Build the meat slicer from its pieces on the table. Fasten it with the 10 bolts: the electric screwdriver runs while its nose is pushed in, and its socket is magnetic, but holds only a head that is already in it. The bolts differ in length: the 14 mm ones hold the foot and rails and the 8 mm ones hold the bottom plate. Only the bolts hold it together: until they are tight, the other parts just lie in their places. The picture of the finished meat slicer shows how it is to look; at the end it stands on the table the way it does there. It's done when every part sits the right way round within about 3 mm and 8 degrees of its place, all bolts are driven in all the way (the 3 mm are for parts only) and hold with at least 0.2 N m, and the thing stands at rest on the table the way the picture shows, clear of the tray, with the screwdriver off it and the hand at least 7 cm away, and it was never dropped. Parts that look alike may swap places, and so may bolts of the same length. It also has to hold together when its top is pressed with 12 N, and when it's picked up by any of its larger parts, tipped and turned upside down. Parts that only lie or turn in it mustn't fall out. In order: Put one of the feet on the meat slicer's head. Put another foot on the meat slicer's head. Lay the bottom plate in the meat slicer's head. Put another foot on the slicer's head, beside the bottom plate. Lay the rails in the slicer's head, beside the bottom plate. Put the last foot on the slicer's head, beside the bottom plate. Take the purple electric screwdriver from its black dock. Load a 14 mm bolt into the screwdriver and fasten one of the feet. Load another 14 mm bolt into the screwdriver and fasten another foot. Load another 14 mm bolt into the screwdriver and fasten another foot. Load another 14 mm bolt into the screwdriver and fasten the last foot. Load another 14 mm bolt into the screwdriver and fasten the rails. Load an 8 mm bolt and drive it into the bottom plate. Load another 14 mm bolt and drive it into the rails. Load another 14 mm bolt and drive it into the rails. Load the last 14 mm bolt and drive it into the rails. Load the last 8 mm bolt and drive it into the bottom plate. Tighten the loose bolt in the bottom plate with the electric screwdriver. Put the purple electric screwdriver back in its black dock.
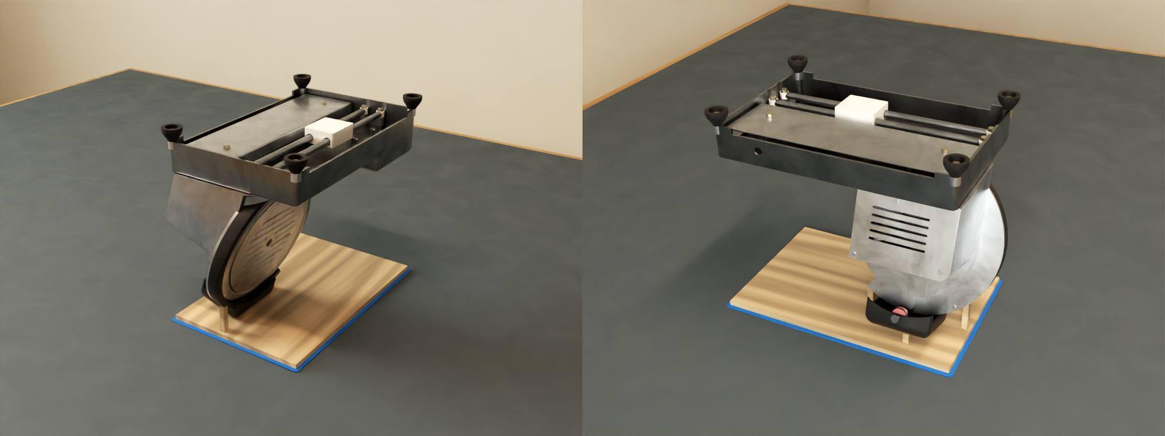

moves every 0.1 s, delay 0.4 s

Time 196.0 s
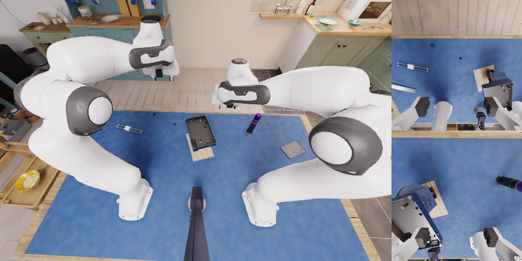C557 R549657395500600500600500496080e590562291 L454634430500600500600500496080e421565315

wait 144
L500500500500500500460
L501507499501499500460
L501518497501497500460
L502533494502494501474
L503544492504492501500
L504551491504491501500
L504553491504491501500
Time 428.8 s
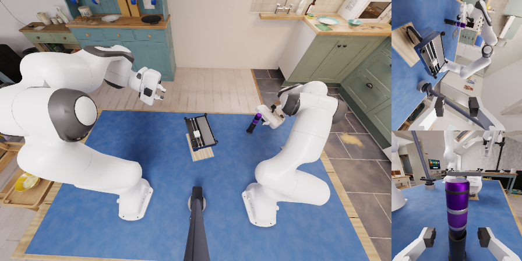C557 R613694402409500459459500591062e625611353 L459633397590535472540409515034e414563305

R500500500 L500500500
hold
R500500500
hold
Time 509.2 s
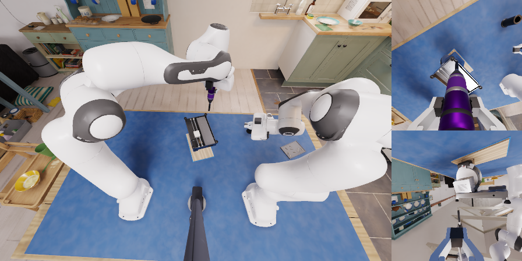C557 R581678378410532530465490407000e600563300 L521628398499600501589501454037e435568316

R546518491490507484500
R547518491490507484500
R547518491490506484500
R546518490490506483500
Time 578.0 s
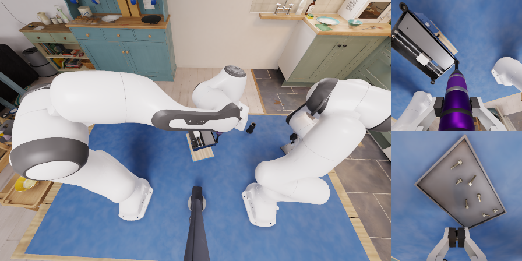C557 R668714366487599504473500404003e616575324 L532638348500600501589501454037e427563294

R444481508504499519500
R443481508505499519500
R443481509505500520500
R443481509504500520500
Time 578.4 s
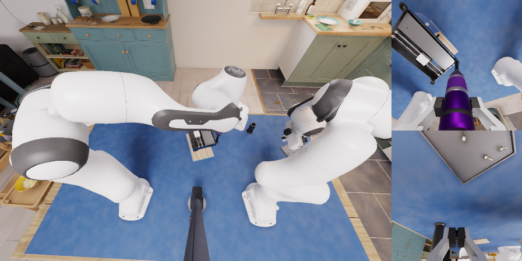C557 R646704369463593509474499403003e610568311 L532638348500600501589501454037e427563294

R444482508504499519500
R444481509505499519500 L500504500
R444481509505499519500
R444481508504499519500
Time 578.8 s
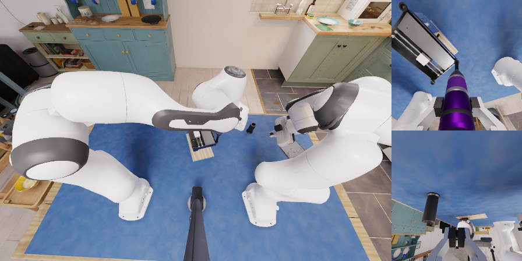C557 R623696372441579514475499403003e606565305 L532638348500600501589501454037e427563294

R444481508504499519500
R444481509505499519500
R445481509505500519500 L500504500
R445482508505500519500
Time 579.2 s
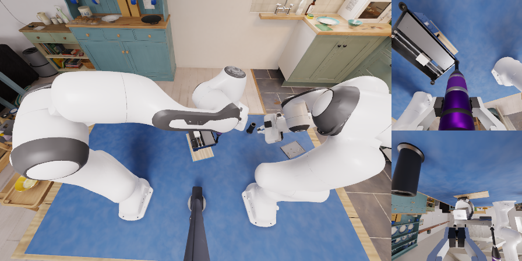C557 R600689376422561518477499403003e603564302 L532638348500600501589501454037e427563294

R445482508505499519500
R446483508504499519500
R449484509504500518500
R460486507503500514500 L500504500
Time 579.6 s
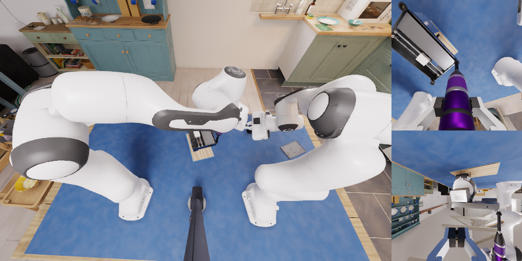C557 R577681379410538520478499403003e600564302 L532638348500600501589501454037e427563294

R473490505502500509500
R487494503
R494498501
hold
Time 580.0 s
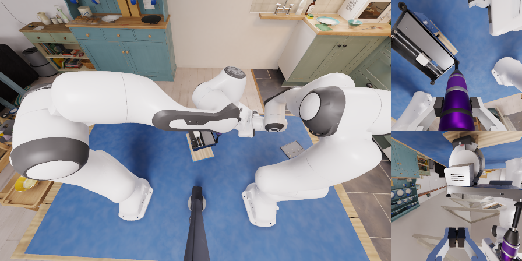C557 R555674383403513520479499402003e597565308 L532638348500600501589501454037e427563294

L500504500
hold
hold
hold
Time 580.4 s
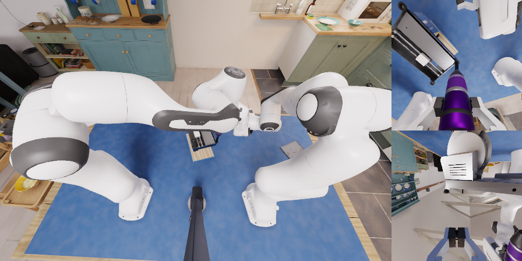C557 R550671384402508521479499402003e596566309 L532638348500600501589501454037e427563294

L500504500
hold
hold
hold
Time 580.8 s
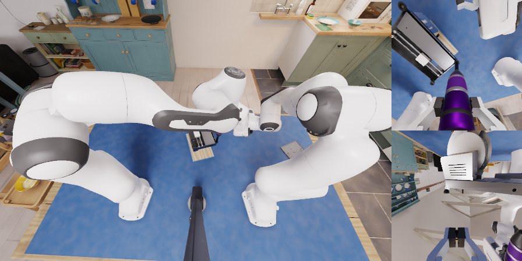C557 R550671384402508521479499402003e596566309 L532639348500600501589501454037e427563294

L500504500
hold
hold
L500504500
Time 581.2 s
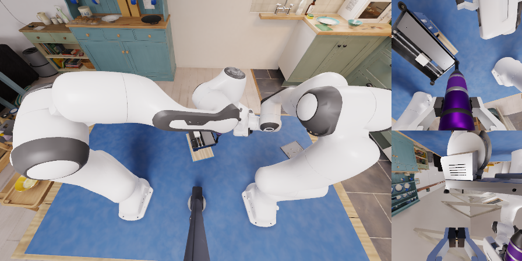C557 R550671384402508521479499402003e596566309 L532639348500600501589501454037e427563294

hold
hold
hold
hold
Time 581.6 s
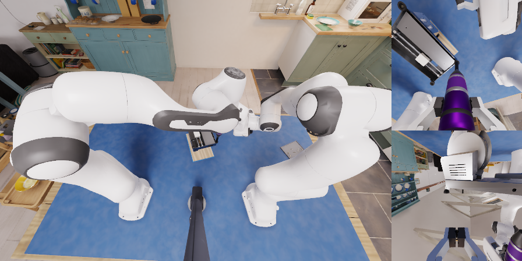C557 R550671384402508521479499402003e596566310 L532639348500600501589501454037e427563294

hold
hold
hold
hold
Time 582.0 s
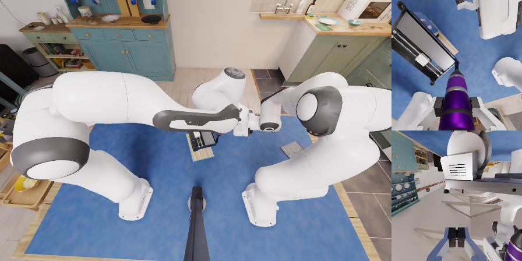C557 R550671384402508521479499402003e596566310 L532639348500600501589501454037e427563294

hold
L500501500
L500499500
L500498500
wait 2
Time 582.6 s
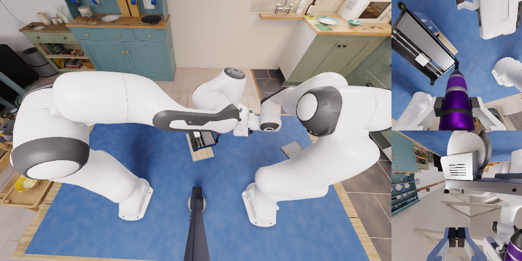C557 R550671384402508521479499402003e596566309 L532639348500600501589501454037e427563294

hold
hold
hold
hold
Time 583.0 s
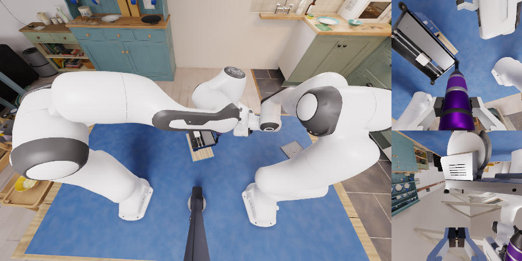C557 R550671384402508521479499402003e596566309 L532638348500600501589501454037e427563294

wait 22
L500497500
L500488500
L501477502
L503468506
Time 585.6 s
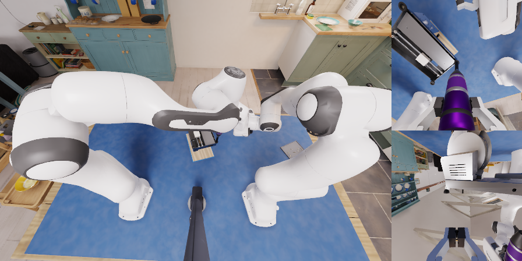C557 R550671384402508521479499402003e596566309 L532638348500600501589501454037e427563294

L507469515
L514472528
L520478539
L522485544
L523489544
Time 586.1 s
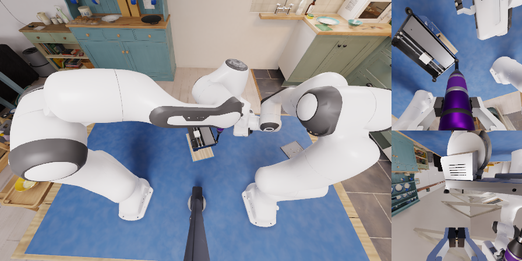C557 R550671384402508521479499402003e596566309 L533631349500600501589500454037e427563294

L523492545
L522498543
L519508538
L515516528
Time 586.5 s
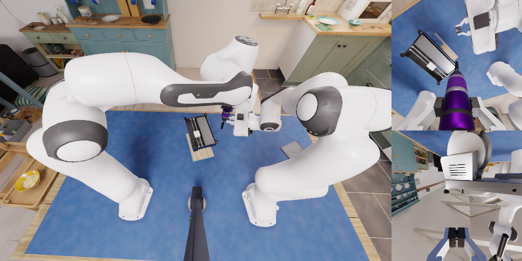C557 R550671384402508521479499402003e596566309 L540621363499600501589501454037e435565305

L508519514
L503516504
L501508500
hold
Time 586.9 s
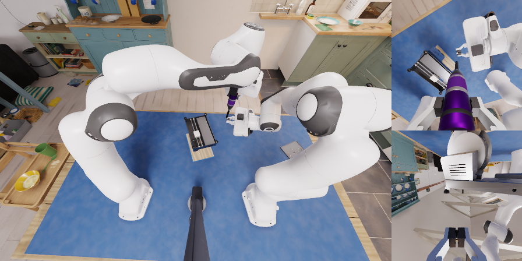C557 R550671384402508521479499402003e596566309 L549621381499600500589501454037e445573320

hold
hold
Le498500503
hold
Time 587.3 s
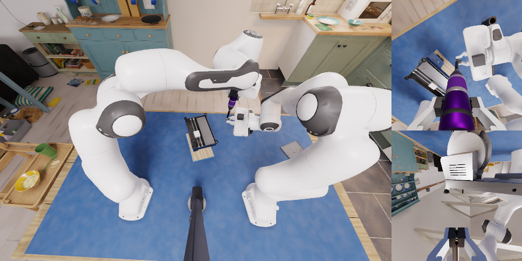C557 R550671384402508521479499402003e596566309 L551628385500600501589501454037e448575323

hold
hold
hold
hold
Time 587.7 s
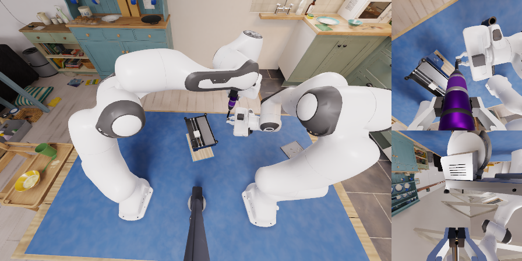C557 R550671384402508521479499402003e596566309 L551627384500600501589501454037e447575324

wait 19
L500499499
L499501499
L498502498500500499500
L498502499
L500501500
L500502500
L500503500
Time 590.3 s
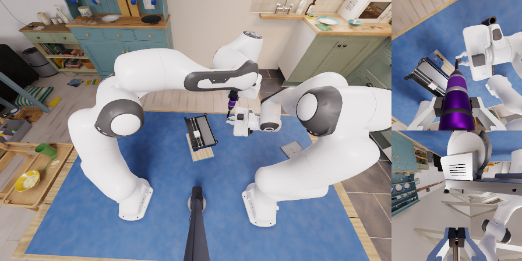C557 R550671384402508521479499402003e596566309 L551628384500600501589500454037e447575324

R500499500 L500503500
L500504500
L499504500
L499505500
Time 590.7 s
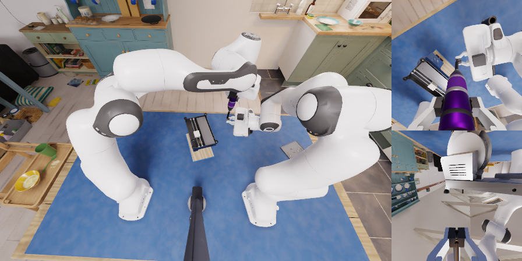C557 R550671384402508521479499402003e596566309 L550629384501600501589500454037e446575323

L499505500
L500505500
hold
L500503500
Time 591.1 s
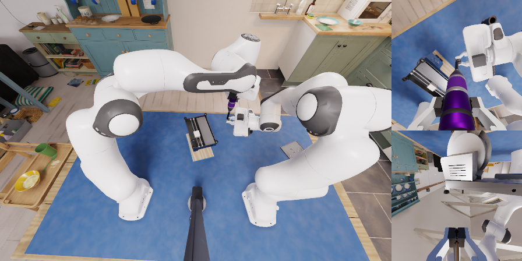C557 R550672384402508521479499402003e596566310 L550630384501600501589499454037e446575323

R500499500 L500501500
L500499500
R500499500
L500500500
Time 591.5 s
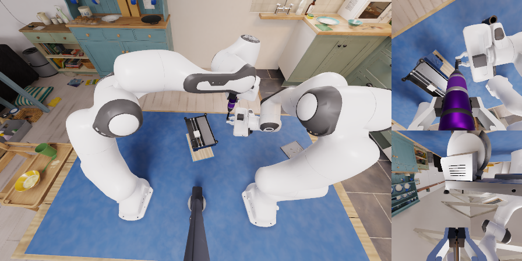C557 R550672384402508521479499402002e596566310 L550630384501600501589500454037e446575323

hold
hold
R500499500
hold
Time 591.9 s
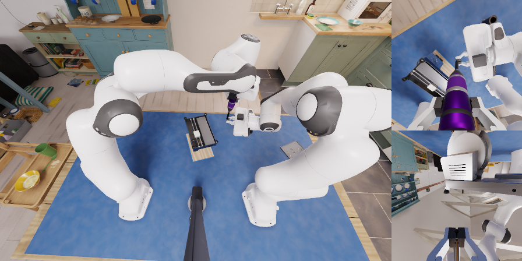C557 R550671384402508521479499402003e596566310 L550630384501600501589500454037e446575323

hold
L500500500
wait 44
R500500500500500501519
hold
R500500500500500500500
hold
R502500499 L499496501
R512501498500500499500 L496486501
R523501496500500497500 L488477501
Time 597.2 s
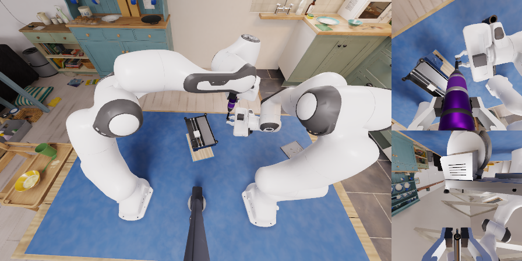C557 R550671384402507521479499402018e596566310 L550630384501600501589500454037e446575323

R536504493499500492500 L473474503
R545508490497499487490 L458478505
R552512490497499483500 L449485506
R554515490497499481500 L446491505
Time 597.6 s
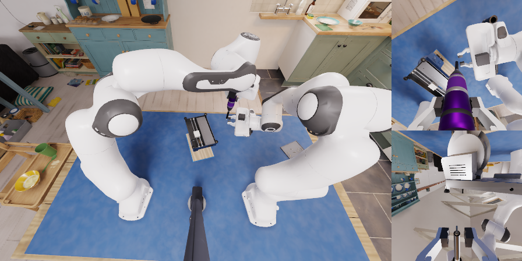C557 R553672383403508521479500402022e597566309 L549627384501600501589500454037e446574323

R554517490497499481500 L445496505
R554517490497499481500 L445498506
R554518490497499481500 L445500506
R555518490497499481500 L445501505
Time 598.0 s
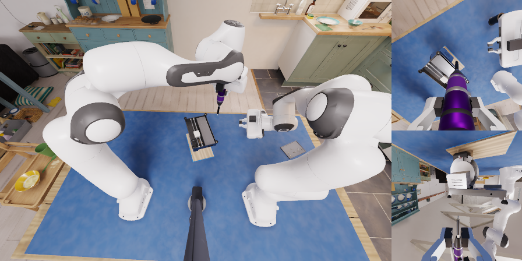C557 R572675379406527520480500402012e599564303 L532620386501600501589499454037e437568315

R555519490496499481500 L446504505
R554519490496499481500 L448509506
R554519490497499480500 L455519505
R554520490497499480500 L465527503
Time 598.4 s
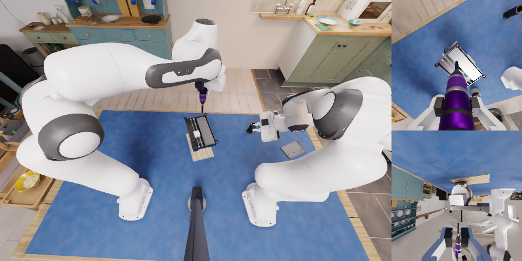C557 R595682375416551517481501402012e602563299 L509620388501600501589499453037e427563302

R555520490497499480500 L481528501
R555519490496499481500 L493522501
R555518490496500481500 L500511500
R555519490497500481500
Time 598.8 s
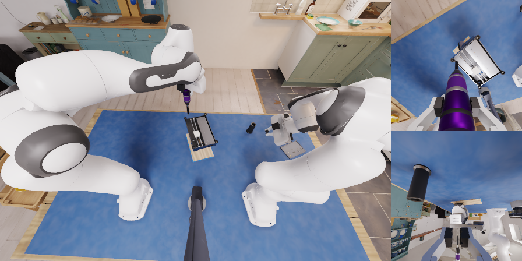C557 R617690371432572513483502402012e604564299 L489626391501600501589499454037e421562292

R554521490497499480500
R554522490497499480500
R552524491497499480500 L500499500
R551527491497500481500
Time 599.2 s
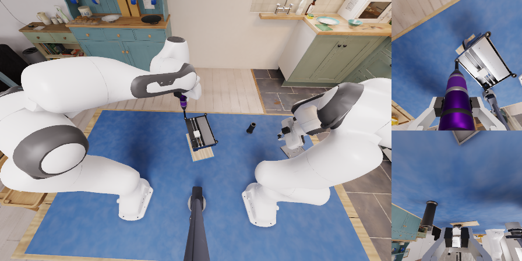C557 R640698366452588509484501401012e608565303 L485634391501600501589500454037e420562291

R546533491497500481500
R538537492497499482500
R523534496498499486500
R510527499499500492500
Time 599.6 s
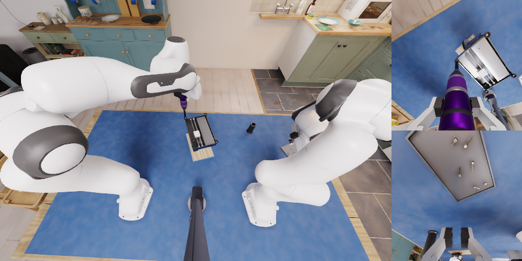C557 R662707362477597505486501401012e613568311 L486634391501600501589500454037e420562291

R502515501499500496500
R500506500
hold
hold
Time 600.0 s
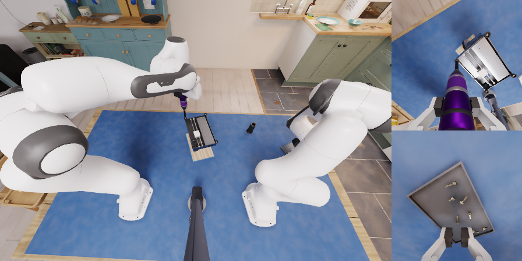C557 R675720360497600501486501401012e619576324 L486634391501600501589500454037e420562291

hold
hold
hold
hold
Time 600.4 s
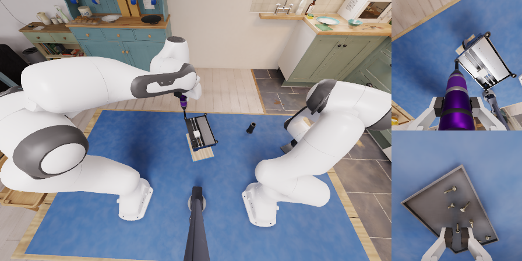C557 R675723360499600500486500401012e621579328 L486634391501600501589500454037e420562291

hold
hold
hold
hold
R500500500
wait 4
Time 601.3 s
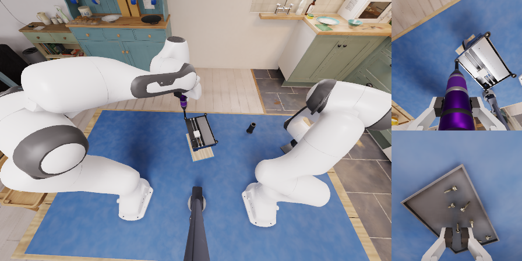C557 R675723360499600500486500401012e621579328 L486634391501600501589500454037e420562291

hold
hold
hold
hold
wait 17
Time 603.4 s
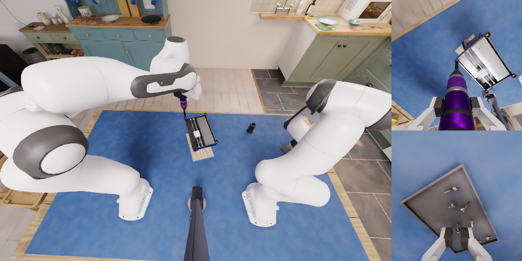C557 R675723360499600500486500401012e621579328 L486634391501600501589500454037e420562291

hold
hold
hold
hold
hold
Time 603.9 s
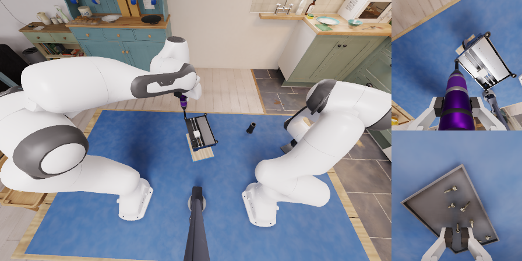C557 R675723360499600500486500401012e621579328 L486634391501600501589500454037e420562291

hold
hold
hold
hold
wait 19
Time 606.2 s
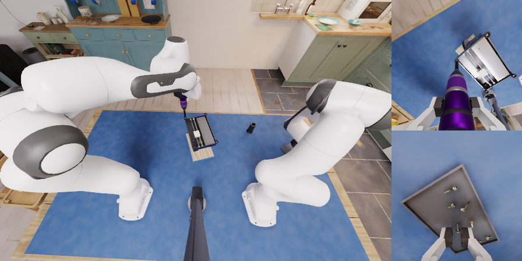C557 R675723360499600500486500401012e621579328 L486634391501600501589500454037e420562291

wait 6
R500502500
R499504499500499500500 L499500500500500499500
R499506498 L499501500
R500506499 L499501500
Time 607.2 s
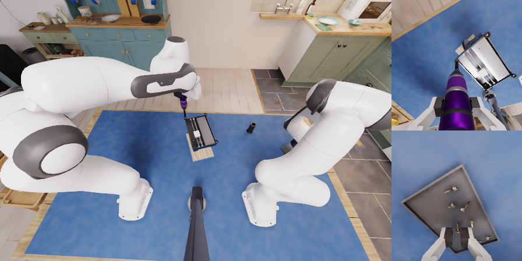C557 R675723360499600500486500401012e621579328 L486634391501600501589500454037e420562291

R500505500 L500501500
L500502500
R500501500 L500502500
R500501500
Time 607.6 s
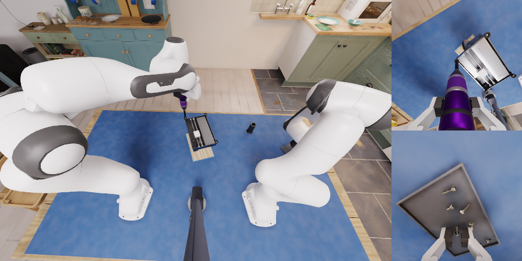C557 R675725359499600500487500401012e622580328 L485634391502600501589499454037e420562291

R500502500
hold
hold
hold
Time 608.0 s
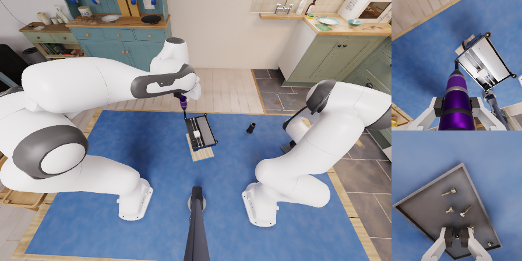C557 R675726359499600500487500401012e622581329 L485635391502600501589499454037e420562291

hold
hold
hold
hold
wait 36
